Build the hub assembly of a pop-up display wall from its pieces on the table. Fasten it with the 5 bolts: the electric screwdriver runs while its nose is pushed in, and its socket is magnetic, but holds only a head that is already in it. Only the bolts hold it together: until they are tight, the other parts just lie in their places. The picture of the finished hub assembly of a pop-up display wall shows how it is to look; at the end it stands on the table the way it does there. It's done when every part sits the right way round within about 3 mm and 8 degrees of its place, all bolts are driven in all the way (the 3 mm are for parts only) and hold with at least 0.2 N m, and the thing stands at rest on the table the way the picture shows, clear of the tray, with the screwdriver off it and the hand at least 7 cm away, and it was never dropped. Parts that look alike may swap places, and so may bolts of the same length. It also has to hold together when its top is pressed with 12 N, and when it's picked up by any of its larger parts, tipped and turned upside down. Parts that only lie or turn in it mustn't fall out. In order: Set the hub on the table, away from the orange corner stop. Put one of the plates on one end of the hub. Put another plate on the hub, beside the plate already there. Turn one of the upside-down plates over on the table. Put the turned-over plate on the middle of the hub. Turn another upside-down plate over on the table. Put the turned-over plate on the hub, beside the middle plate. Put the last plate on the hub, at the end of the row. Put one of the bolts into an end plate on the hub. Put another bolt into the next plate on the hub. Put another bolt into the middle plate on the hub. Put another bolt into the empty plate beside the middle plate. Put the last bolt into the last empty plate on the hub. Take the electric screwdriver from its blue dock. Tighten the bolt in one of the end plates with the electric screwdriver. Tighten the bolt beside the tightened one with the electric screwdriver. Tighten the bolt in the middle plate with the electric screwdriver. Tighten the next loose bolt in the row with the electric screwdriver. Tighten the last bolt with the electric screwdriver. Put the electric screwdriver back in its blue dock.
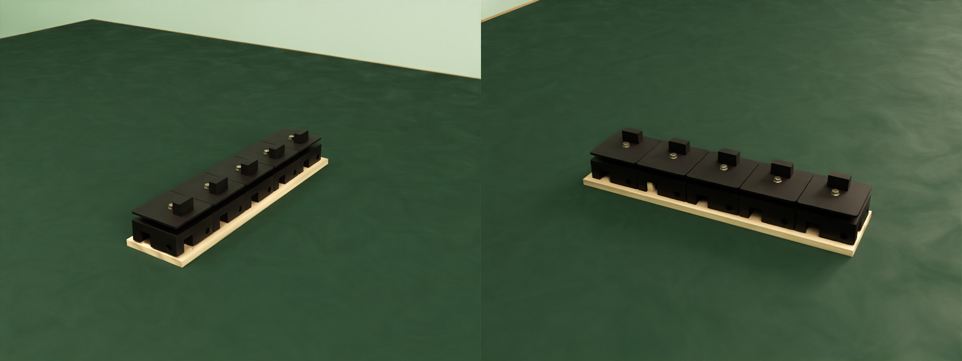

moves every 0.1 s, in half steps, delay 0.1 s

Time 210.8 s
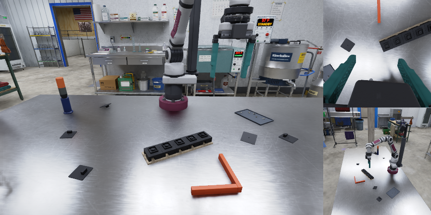C523 R552527368500600502400500509080

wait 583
R498502500500502500492
R494508499500506500500
R486514500500512500500
R476524499500520500500
R468532498500528500500
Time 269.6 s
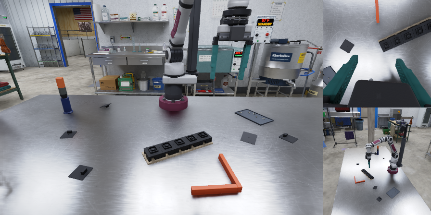C523 R550529368500600502401500514072

R464540497500532500500
R460546496500534500500
R460550498500536500500
R458552498500536502500
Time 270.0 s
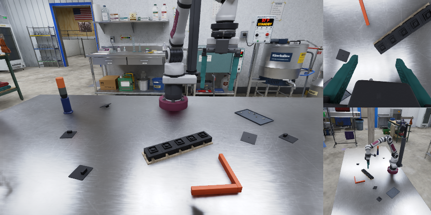C523 R543537367501600502407500536072

R458554498500536502500
R458554498500536502500
R460554498498536500500
R460554496498536500500
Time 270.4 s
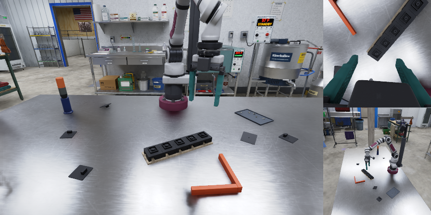C523 R534549367501600502420499559072

R462556497500536502500
R460558496500536502500
R460560498500536500500
R460560498500534500500
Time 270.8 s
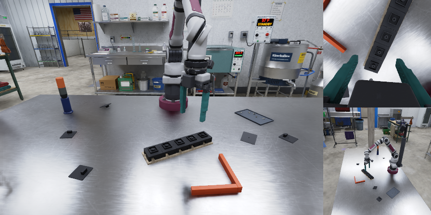C523 R524563367501600502441499581072

R464558497498530502500
R470556498498526502500
R484546500
R496534501500506500500
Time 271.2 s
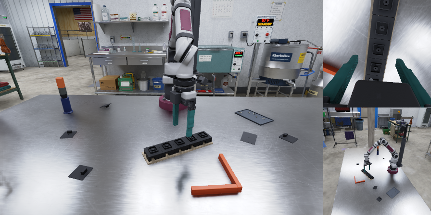C523 R518574367502600501458499591072

R500518500
hold
hold
hold
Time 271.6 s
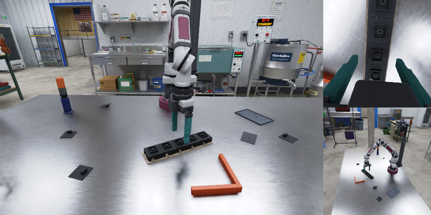C523 R517578367502600501461499592072

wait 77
R500502500
R498514500
R498528502
R500538502
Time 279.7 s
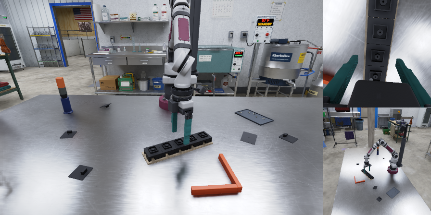C523 R517581367502600501460499592072

R500540500498500502500
R500534500
R500522500
R500510500
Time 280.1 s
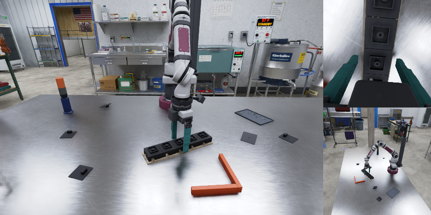C523 R517589367501600501460500592072

hold
hold
R500500500500500500493
hold
hold
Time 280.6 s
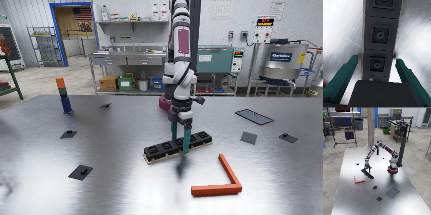C523 R517589367501600501460500592068

R500500500500500500493
R500500500500500500493
R500500500500500500493
R500500500500500500493
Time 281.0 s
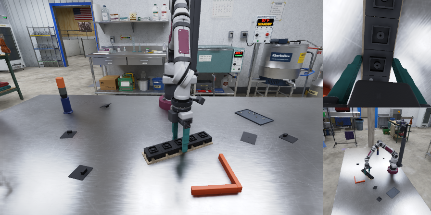C523 R517589367501600501460500592054

R500500500500500500493
R500500500500500500493
hold
R500500500500500500493
R500500500500500500504
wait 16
R500498500
R500484500
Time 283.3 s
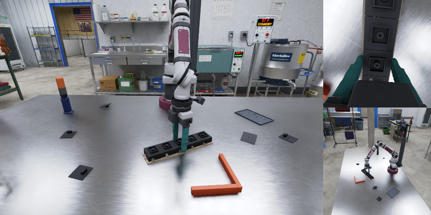C523 R517589368501600501460500592051

R498468500500498500500
R490454499500490500500
R482452498502482500500
R475468494502472500500
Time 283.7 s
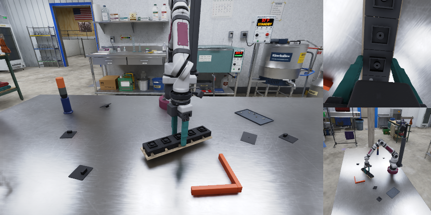C523 R515582367501600500456500590051

R467486491500466500500
R463492493500464500500
R462492495500464500500
R464492495500464502500
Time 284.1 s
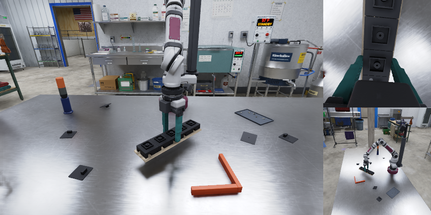C523 R507578366502600502432500573051

R465494493500462502500
R465496493500462500500
R464498495500464500500
R465498493500464502500
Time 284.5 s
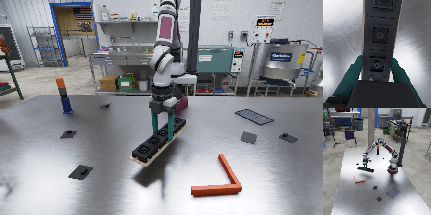C523 R501578364502600502416500554051

R465498493500462502500
R465498493500462500500
R464498495498464500500
R462500495498464500500
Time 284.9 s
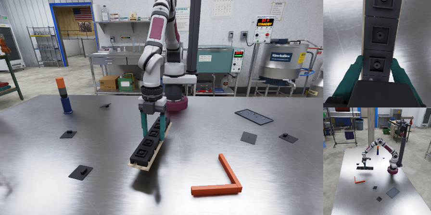C523 R493578363501600502404501529051

R461502493500464502500
R463502493500464502500
R464502495500462502500
R464504495500462500500
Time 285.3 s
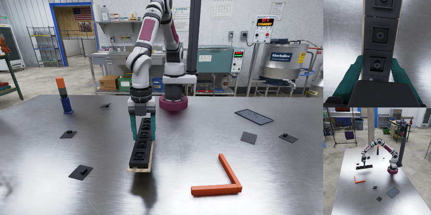C523 R485578361501600502400501501051

R464506495500464500500
R466506495500464502500
R468506496500466502500
R474516496500474500500
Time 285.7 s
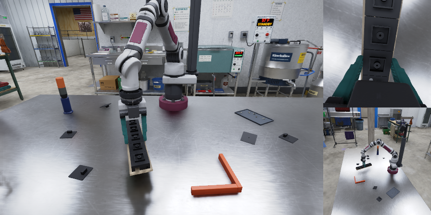C523 R478580360500600503404501474051

R480526497498482500500
R488532498
R496532497500496502500
R500524498
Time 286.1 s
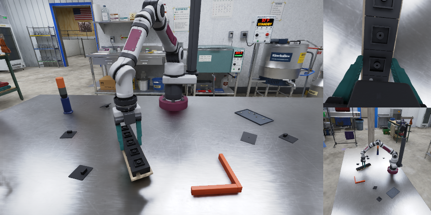C523 R475587360500600502407501462051

R500514498500500500500
R500508500
R500506500
R500504500
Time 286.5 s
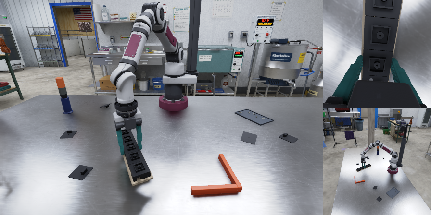C523 R475589359500600502407501462051

hold
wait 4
R500504500500500500518
hold
hold
